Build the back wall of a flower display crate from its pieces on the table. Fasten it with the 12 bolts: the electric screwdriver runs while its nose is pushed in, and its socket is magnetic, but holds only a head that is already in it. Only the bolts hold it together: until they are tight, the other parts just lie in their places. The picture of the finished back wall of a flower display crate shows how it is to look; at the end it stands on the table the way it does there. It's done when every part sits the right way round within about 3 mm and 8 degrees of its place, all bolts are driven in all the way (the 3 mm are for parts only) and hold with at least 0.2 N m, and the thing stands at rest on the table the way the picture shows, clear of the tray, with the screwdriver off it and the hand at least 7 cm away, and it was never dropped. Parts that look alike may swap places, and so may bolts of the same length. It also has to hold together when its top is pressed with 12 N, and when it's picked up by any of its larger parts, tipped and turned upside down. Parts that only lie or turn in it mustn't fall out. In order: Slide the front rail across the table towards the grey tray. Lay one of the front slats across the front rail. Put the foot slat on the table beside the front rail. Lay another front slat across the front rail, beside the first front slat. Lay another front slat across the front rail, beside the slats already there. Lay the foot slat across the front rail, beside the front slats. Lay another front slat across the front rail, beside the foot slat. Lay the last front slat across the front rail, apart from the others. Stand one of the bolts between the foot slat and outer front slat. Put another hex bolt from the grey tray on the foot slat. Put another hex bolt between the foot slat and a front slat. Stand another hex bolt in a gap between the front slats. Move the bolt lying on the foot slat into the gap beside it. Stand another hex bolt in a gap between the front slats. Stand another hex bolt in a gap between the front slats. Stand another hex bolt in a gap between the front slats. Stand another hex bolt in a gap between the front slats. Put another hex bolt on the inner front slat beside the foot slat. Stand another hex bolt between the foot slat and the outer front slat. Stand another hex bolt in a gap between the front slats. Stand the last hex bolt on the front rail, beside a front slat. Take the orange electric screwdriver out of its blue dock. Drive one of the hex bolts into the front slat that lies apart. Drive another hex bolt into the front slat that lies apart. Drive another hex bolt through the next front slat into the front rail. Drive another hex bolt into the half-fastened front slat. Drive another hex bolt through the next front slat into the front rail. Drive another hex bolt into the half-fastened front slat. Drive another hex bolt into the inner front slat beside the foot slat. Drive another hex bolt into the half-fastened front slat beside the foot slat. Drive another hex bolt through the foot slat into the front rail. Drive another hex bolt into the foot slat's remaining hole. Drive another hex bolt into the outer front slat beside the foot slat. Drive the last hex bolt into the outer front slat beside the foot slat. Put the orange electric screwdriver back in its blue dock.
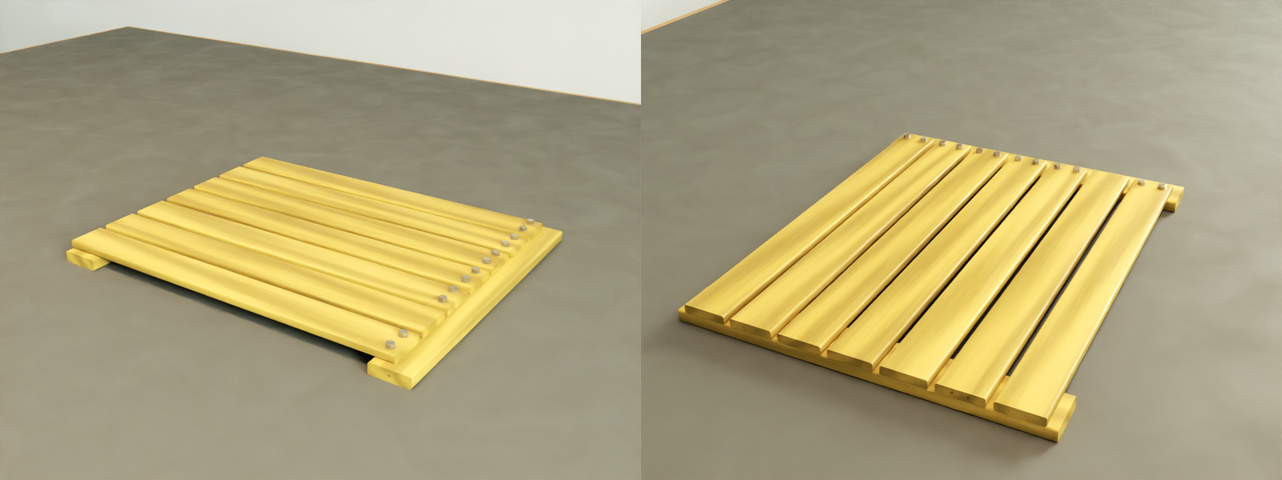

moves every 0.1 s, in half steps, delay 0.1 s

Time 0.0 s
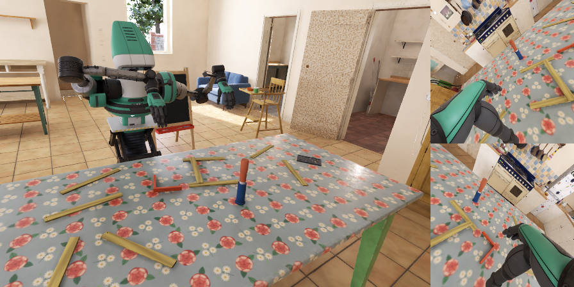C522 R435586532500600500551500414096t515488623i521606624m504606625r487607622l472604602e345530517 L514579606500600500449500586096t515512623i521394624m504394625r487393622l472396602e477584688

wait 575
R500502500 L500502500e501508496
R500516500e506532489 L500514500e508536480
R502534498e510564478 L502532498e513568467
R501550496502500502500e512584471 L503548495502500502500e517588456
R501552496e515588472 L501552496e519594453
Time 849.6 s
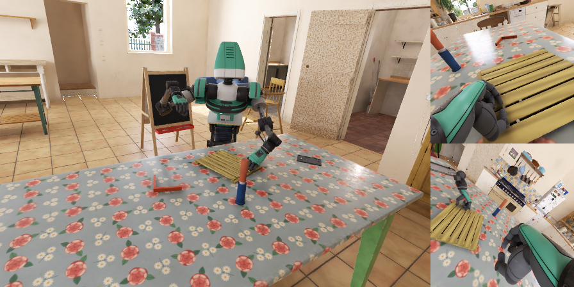C522 R458598595513597479551475417002t518535606i518559608m506544574r490540566l479539559e409609684 L553657560471592528568499573003t517466606i518440607m507456573r490460565l479461559e591617645

hold
Li500500501
hold
hold
hold
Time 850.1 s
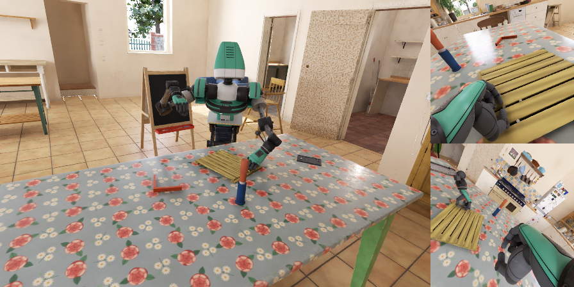C522 R458598595513597479551475417002t518535606i518559608m506544574r490540566l479539559e409609684 L553657560471592528568500574003t517466606i518440608m507456572r490460565l478461559e591617645

Lm500500501
Lr500500501
L500500502
hold
hold
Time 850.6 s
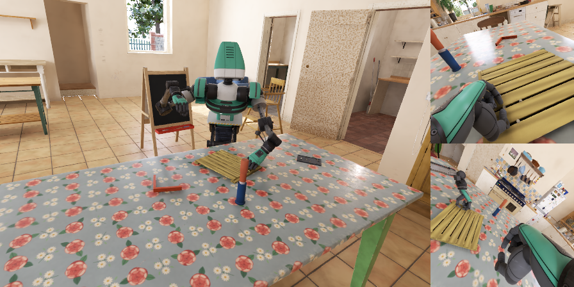C522 R458598595513597479551475417002t518535606i518559608m506544574r490540566l479539559e409609684 L553657560471592528568500573003t517466606i518440608m507456573r490460565l478461559e591617645

hold
Li499500499
hold
hold
hold
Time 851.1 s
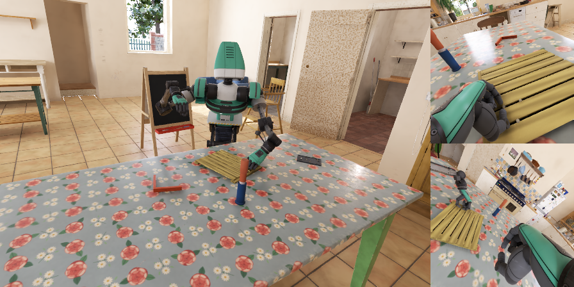C522 R458598595513597479551475417002t518535606i518559608m506544574r490540566l479539559e409609684 L553657560471592528568499573003t517466606i518440607m507456573r490460566l479461559e591618645

Li500500501
Lt500500501
hold
Lm499500501
hold
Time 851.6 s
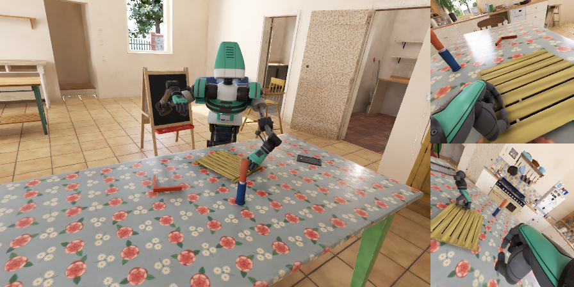C522 R458598595513597479551475417002t518535606i518559608m506544574r490540566l479539559e409609684 L553657560471592528568499573003t517466606i518440608m507456573r490460566l479461559e591618645

hold
hold
hold
hold
hold
hold
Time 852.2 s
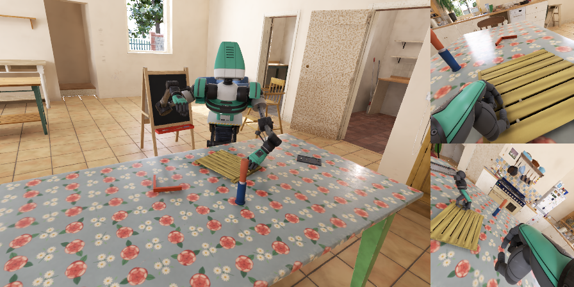C522 R458598595513597479551475417002t518535606i518559608m506544574r490540566l479539559e409609684 L553657560471592528568499573003t517466607i518440608m506456574r490460566l479461559e591618645

hold
Lt500500499
hold
hold
Lt500500501l501500501
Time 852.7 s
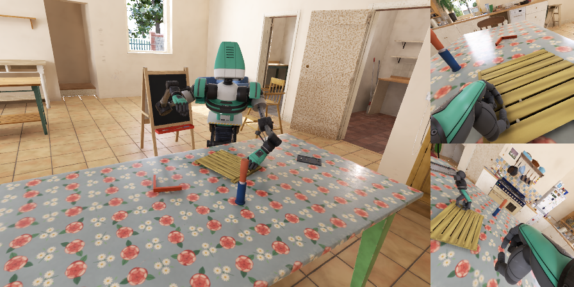C522 R458598595513597479551475417002t518535606i518559608m506544574r490540566l479539559e409609684 L553657560471592528568499574003t517466606i518440608m506456574r490460566l478461559e591618645

Lt500500501
hold
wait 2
Li500500499
hold
hold
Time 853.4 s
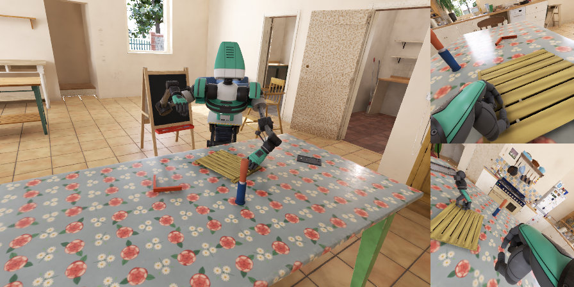C522 R458598595513597479551475417002t518535606i518559608m506544574r490540566l479539559e409609684 L553657560471592528568499573003t517466606i518440608m506456574r490460566l479461560e591618645

hold
hold
Li500500501
hold
hold
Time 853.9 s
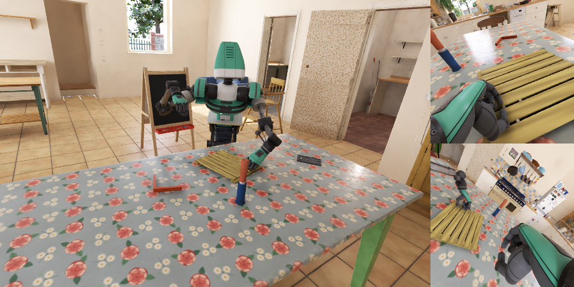C522 R458598595513597479551475417002t518535606i518559608m506544574r490540566l479539559e409609684 L553657560471592528568499573003t517466606i518440607m506456574r490460566l479461560e591618645

hold
hold
hold
hold
Lt501501500
hold
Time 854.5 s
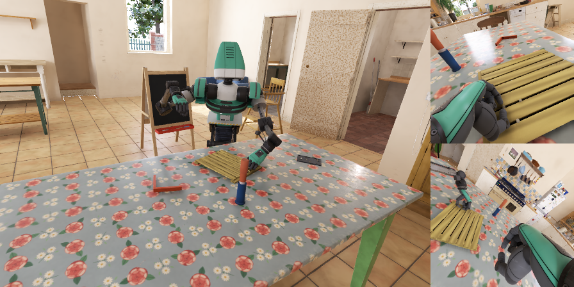C522 R458598595513597479551475417002t518535606i518559608m506544574r490540566l479539559e409609684 L553657560471592528568499573003t517466606i518440608m506456574r490460566l479461560e591618645

hold
Lt499500500
hold
hold
hold
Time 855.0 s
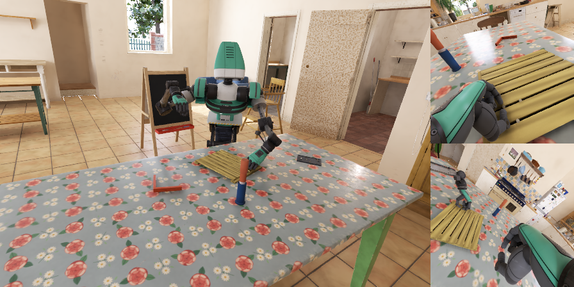C522 R458598595513597479551475417002t518535606i518559608m506544574r490540566l479539559e409609684 L553657560471592528568499573004t518467606i518440608m506456574r490460566l479461560e591618645

Lt500499500
Li500500499
hold
L500496500
L500492500
L502482500i500500501
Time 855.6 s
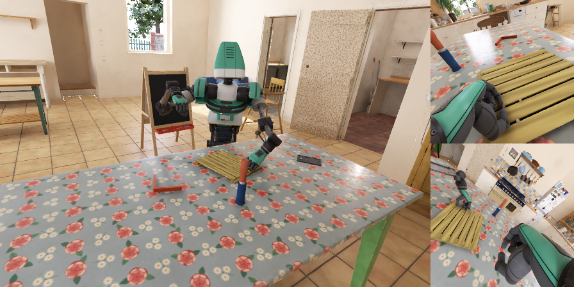C522 R458598595513597479551475417002t518535606i518559608m506544574r490540566l479539559e409609684 L553657560471592528568499573003t518466606i518440607m506456574r490460566l479461560e591618645

L507476503498498500500
L519472510498494498500t500498499i500502499m500500499r500500499l500500499
L536474517499490496500t501495497i501505497m500500497r500500497l500500497
L556478523499486494500t501494497i501506497
L572486530498482492500t500502501i500499501m501500500r500500499l500500499
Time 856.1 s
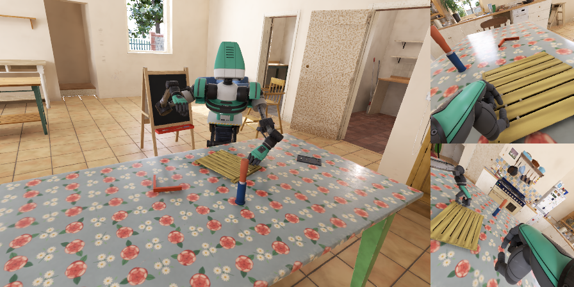C522 R458598595513597479551475417002t518535606i518559608m506544574r490540566l479539559e409609684 L556652561471592526566500575001t518465606i518441607m506456574r490460565l479461559e595621648

L585496537500478490500t499504502m500500502r500500502l500500502
L594502539498476490500m500500503l500500502
L595502541498474490500r500500502
L593502542498474488500
L594502539498476488500r500500501
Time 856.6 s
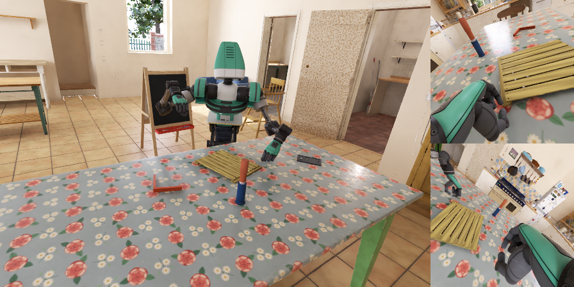C522 R458598595513597479551475417002t518535606i518559608m506544574r490540566l479539559e409609684 L580650571475595517547497588002t517465606i519441607m506456574r490460565l479461559e610630662

L596502537500476490500
L595500535500476490500
L595500535498476488500
L595502535498476488500
L595504535498474488500
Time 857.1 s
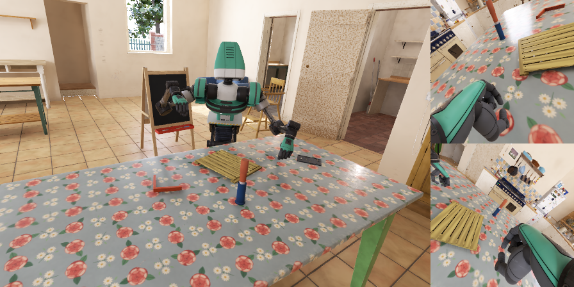C522 R458598595513597479551475417002t518535606i518559608m506544574r490540566l479539559e409609684 L606650580482598509525495597002t517466606i519441607m506456575r490460566l479461559e622632677

L595506535498474488500
L596506537498476488500
L596504537498476488500
L596502537499474488500
L592502538499474488500
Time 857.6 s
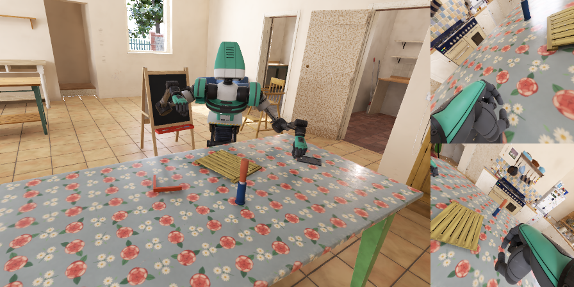C522 R458598595513597479551475417002t518535606i518559608m506544574r490540566l479539559e409609684 L632652590490599503501497600002t517466606i519441607m506456575r490460566l479461559e630632691

L587502537498476488500
L576502533498480490500
L563502528498484492500
L543500520499488494500
L525500513499492496500
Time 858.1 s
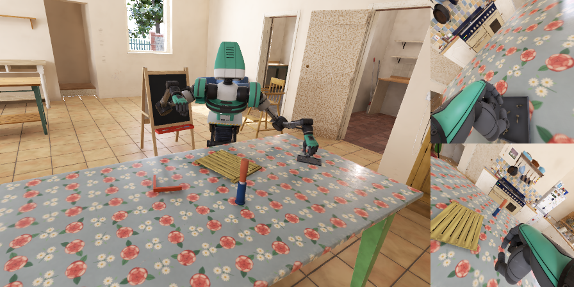C522 R458598595513597479551475417002t518535606i518559608m506544574r490540566l479539559e409609684 L654652599499600500481500598002t517466606i519441607m506456575r490460566l479461559e632631700

hold
hold
hold
L500500500
hold
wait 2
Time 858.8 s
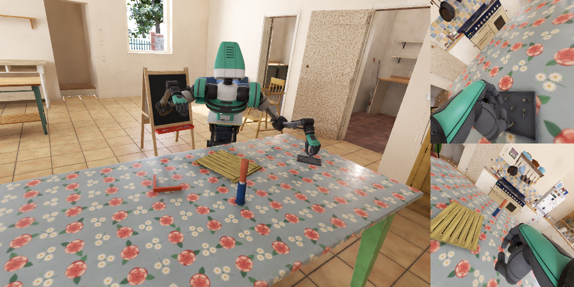C522 R458598595513597479551475417002t518535606i518559608m506544574r490540566l479539559e409609684 L657652600501600500477500597002t517466606i519441607m506456575r490460566l479461559e632631701

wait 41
L498502500
L492510500500504500500
L485518497500506500500
L483526495500506500500
L487526497500506500500
L494524499
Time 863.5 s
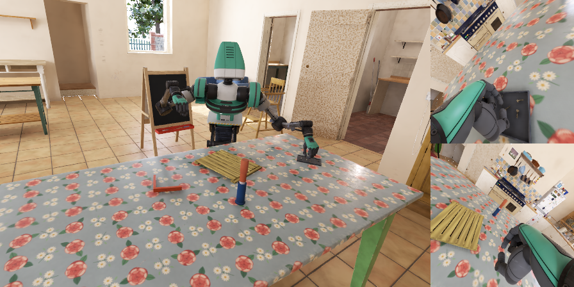C522 R458598595513597479551475417002t518535606i518559608m506544574r490540566l479539559e409609684 L655656600501600500481500598002t517466606i519441607m506456575r490460566l479461559e631633701

L498518500
L500512500
L500506500
L500502500
hold
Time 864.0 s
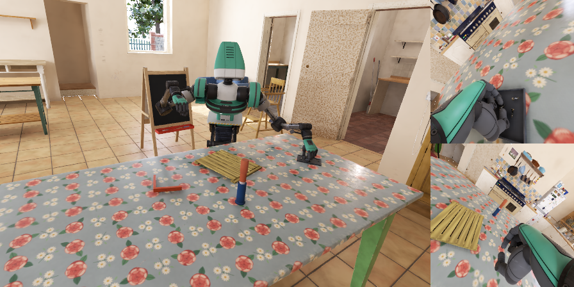C522 R458598595513597479551475417002t518535606i518559608m506544574r490540566l479539559e409609684 L654661600500600500482500598002t517466606i519441607m506456575r490460566l479461559e630634702

hold
hold
Li499500501
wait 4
L500502500i500501500
Lt501497499i501503499m500500499r500500499
Lt501495498i501505498m500500497r500500497l500500497
Lt501494497i501505497
Lt500495498i500504498m500500497r500500497l501500497
Li500503499m500500497r500500497l501499498
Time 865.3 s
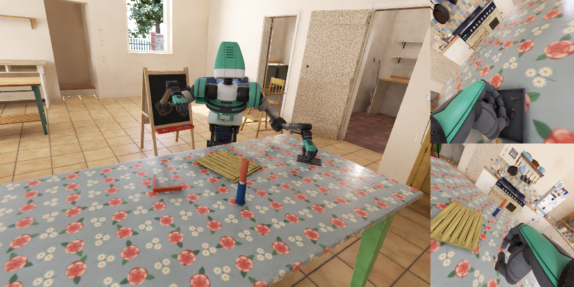C522 R458598595513597479551475417002t518535606i518559608m506544574r490540566l479539559e409609684 L654661600500600500482500598000t518461604i519446605m506456572r490460563l479461557e630634702

Lm500500497l501499498
L500500500t500497499i500503499m500500497r500500497l500500498
Li500504499m500500497l500500498
L500502500i501504499m500500497r500499497l500500498
Lt501496499m500500497r500499497
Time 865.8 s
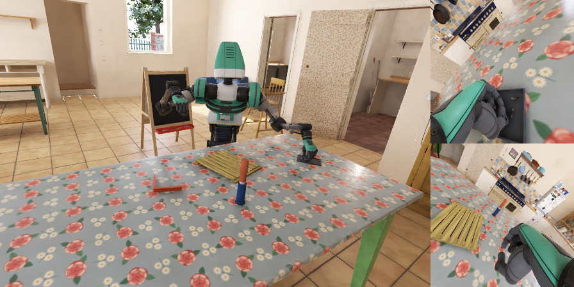C522 R458598595513597479551475417002t518535606i518559608m506544574r490540566l479539559e409609684 L654661600500600500482500598000t518460604i519447606m506456567r490460560l479460554e630634702

Li501504498m500500497l500499499
Lr500499498l500499499
Lt500498499i500502499m500499499r500498499
Lm500500501r500499501l500500501
Lm500500502r500500502l500500502
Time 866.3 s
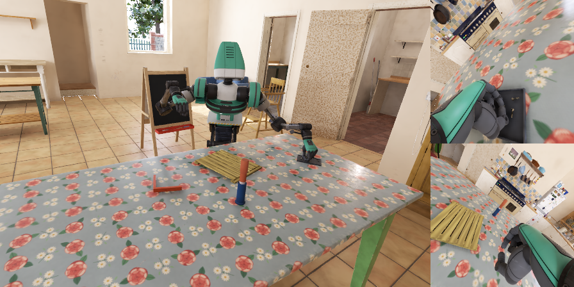C522 R458598595513597479551475417002t518535606i518559608m506544574r490540566l479539559e409609684 L654661600500600500482501598000t518460605i519447607m506456564r490458557l479459551e630634702

Lm500500503
Lm500500502
Lr500500501l500500501
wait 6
Lm500500501
hold
hold
hold
L500502502
L500500500
L500494500
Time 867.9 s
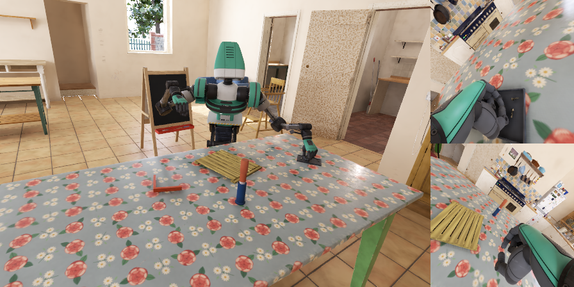C522 R458598595513597479550475417002t518535606i518559608m506544574r490540566l479539559e409609684 L654661600500600500482501598000t518460605i519447607m506456567r490458560l479459554e630634702

L500486500
L496478499t500497499i500503499
L489472494m500500499r500500499l500500499
L480470490t501496498i501504498m500500498
L473472487t501495497i501505497m500500497r500499498l500499498
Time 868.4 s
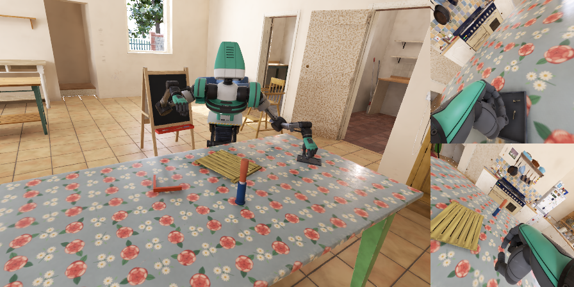C522 R458598595513597479551475417002t518535606i518559608m506544574r490540566l479539559e409609684 L653657599500600500482500598000t518460605i519447607m506456567r490458559l479459554e631633701

L466476485r500499498
L459478482500502500500m500499498r500499498
L455482481502504500500l500500499
L452484477500506500500m500499499
L448490476500510500500
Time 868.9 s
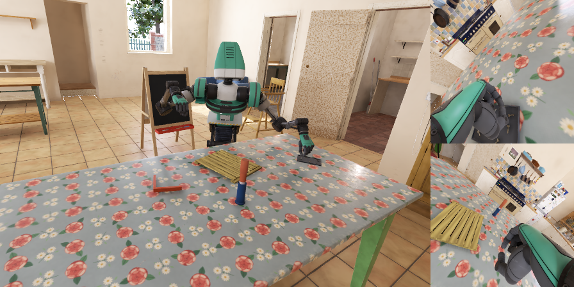C522 R458598595513597479551475417002t518535606i518559608m506544574r490540566l479539559e409609684 L644651595501600500483500599000t518460605i519447607m506455564r490457557l478458552e631632697

L444496475500514500500r499500499
L444500475500514500500
L444500475498514500500
L443500473498514500500
L445500473500516500500
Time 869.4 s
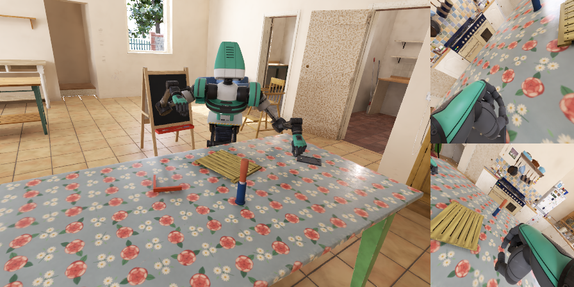C522 R458598595513597479551475417002t518535606i518559608m506544574r490540566l479539559e409609684 L630650589501600501493500600000t518460605i519447607m506455563r489457556l478458551e629632690

L445500473500516500500
L443500473498514500500
L441500474498514498500
L443500473500516498500
L445502473500516500500
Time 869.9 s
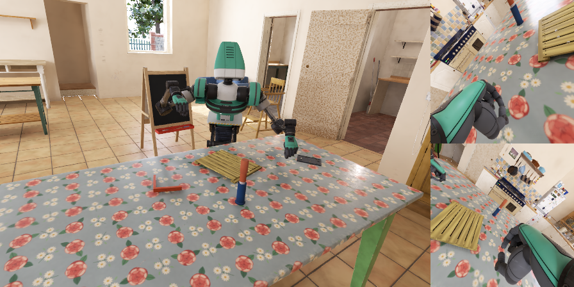C522 R458598595513597479551475417002t518535606i518559608m506544574r490540566l479539559e409609684 L613650580502600500508500600000t518460605i519447607m506455563r489457556l478459551e626632682

L445502473498514500500
L446498475498514498500
L446498475500514498500
L444500475500514500500
L442500475500514500500
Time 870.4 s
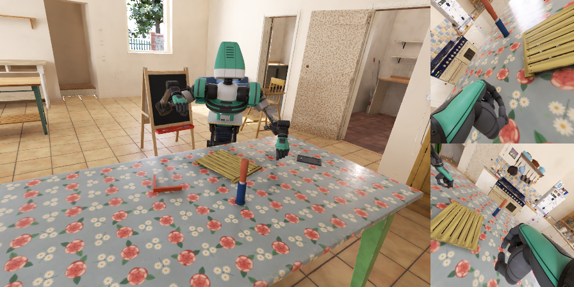C522 R458598595513597479551475417002t518535606i518559608m506544574r490540566l479539559e409609684 L599650573504600499522500597000t518460605i519447607m506455563r489457556l478459551e620632673

L444500475498516500500
L442502475498516500500
L442502475500514498500
L442502477500514498500
L442500475498514500500
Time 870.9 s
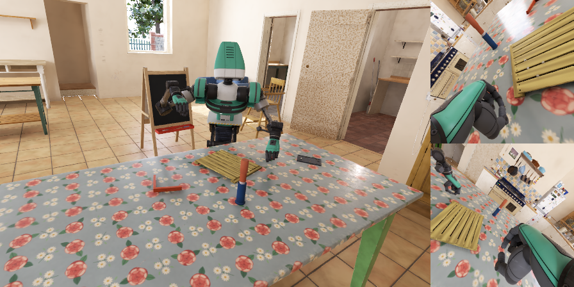C522 R458598595513597479551475417002t518535606i518559608m506544574r490540566l479539559e409609684 L583651566504600499536500593000t518460605i519447607m506455563r489457556l478459551e612630665

L442498475498514500500
L443498473498516498500
L443502473500516498500
L443502473500514500500
L445500473498514500500
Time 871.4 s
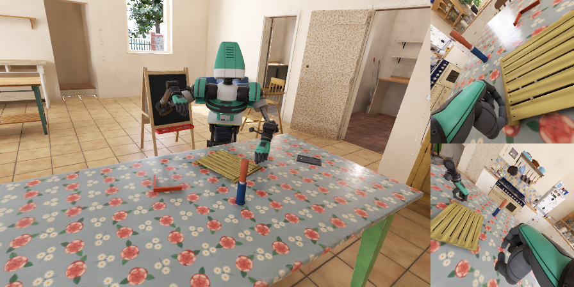C522 R458598595513597479551475417002t518535606i518559608m506544574r490540566l479539559e409609684 L568651559505600498548499588000t518460605i519447607m506455563r489457556l478459551e603627656

L446500475498514498500
L446500475498514498500
L445502473500516500500
L446500475500516500500
L448500478498514498500
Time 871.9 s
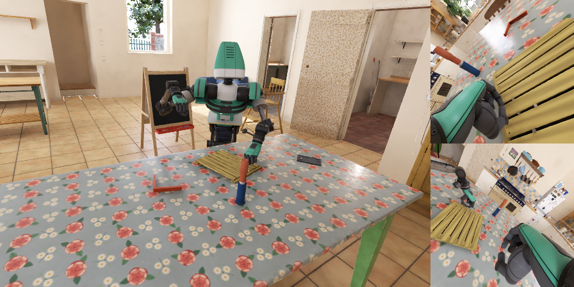C522 R458598595513597479551475417002t518535606i518559608m506544574r490540566l479539559e409609684 L554652553505600497559499581000t518460605i519447607m506455563r489457556l478459551e593622648

L455500481498510498500
L466500485498508500500
L478498490500506500500
L489500494t500495498
hold
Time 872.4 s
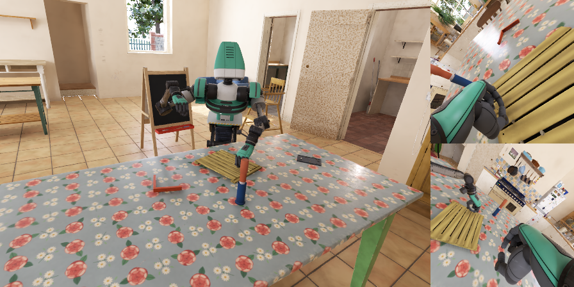C522 R458598595513597479551475417002t518535606i518559608m506544574r490540566l479539559e409609684 L542652547506600496567499574000t518460605i519447607m506455563r489457556l478459551e584615643

L500498500498500500500
hold
hold
hold
hold
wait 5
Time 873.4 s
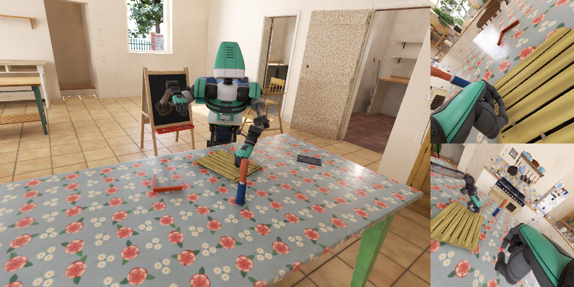C522 R458598595513597479551475417002t518535606i518559608m506544574r490540566l479539559e409609684 L542652547506600496568499574000t518460606i519447607m506455563r489457556l478459551e584615643

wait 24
L500500500
L500502500
L496506503t501495497
L495512505
L493518508
L495518505
L496516503
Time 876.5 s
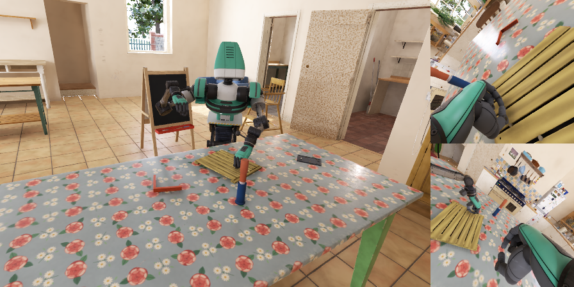C522 R458598595513597479551475417002t518535606i518559608m506544574r490540566l479539559e409609684 L541655547506600496568499574000t518460606i519447607m506455563r489457556l478459551e583616644

L498510500
L500506500t501496498i501504498
Lt500499499i500501499
Lt500501500i500499500
Lt500502500
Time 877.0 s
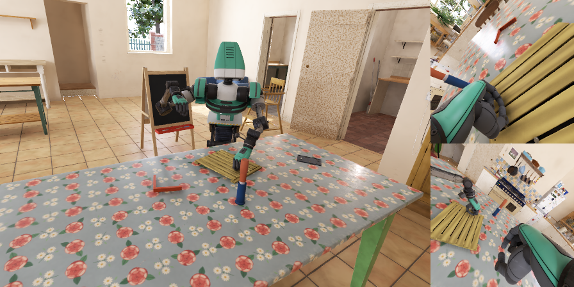C522 R458598595513597479551475417002t518535606i518559608m506544574r490540566l479539559e409609684 L540657548506600496568499574000t518460606i519447607m506455563r489457556l478459551e583617644

Lt500502500i500498500
Lt500502500i500496500m500501503r500501502l500501501
Li499497500m500500506r500502506l501502505
Lt499502501m500500506r501503507l501502506
Lt499503501i499497501m500500506r501502506l501501505
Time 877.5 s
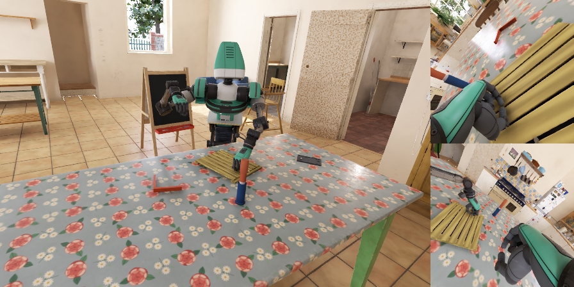C522 R458598595513597479551475417002t518535606i518559608m506544574r490540566l479539559e409609684 L540657548506600496568499574000t518462606i519444607m506455565r489458557l478459552e583617644

Lt500503501m500500502r500500504l500500504
Lm500500502r500500503
Li500499500m500500502
Lt500501500r500500501
hold
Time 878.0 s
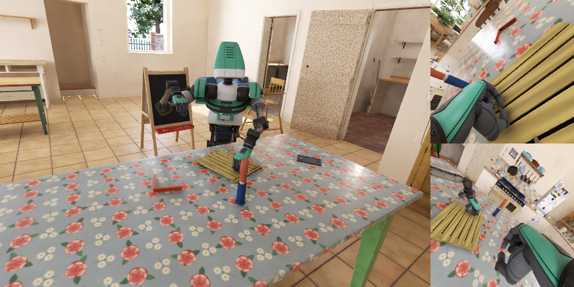C522 R458598595513597479551475417002t518535606i518559608m506544574r490540566l479539559e409609684 L540657548506600496568499574002t518466607i518440608m506456572r490460566l479461559e583617644

Lm500501501
hold
Lm500501501
hold
hold
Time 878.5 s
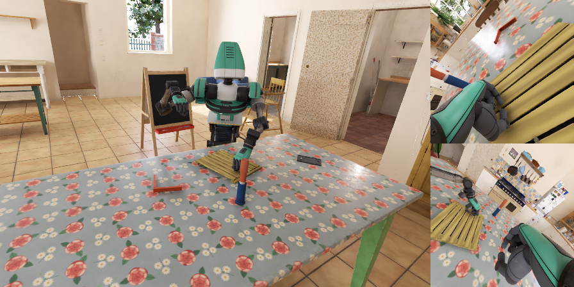C522 R458598595513597479551475417002t518535606i518559608m506544574r490540566l479539559e409609684 L540657548506600496568499574003t518466607i518440608m506457574r490460566l479461559e583617644

hold
hold
hold
hold
hold
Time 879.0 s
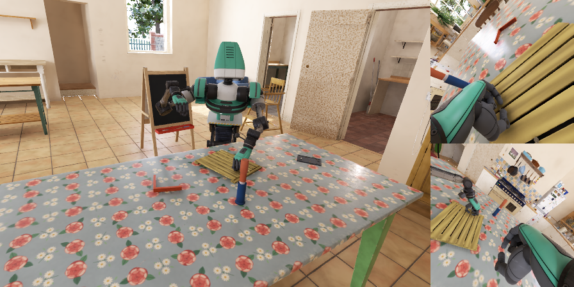C522 R458598595513597479551475417002t518535606i518559608m506544574r490540566l479539559e409609684 L540657548506600496568499574003t518466607i518440608m506457574r490460566l479461559e583617644

hold
hold
hold
hold
hold
hold
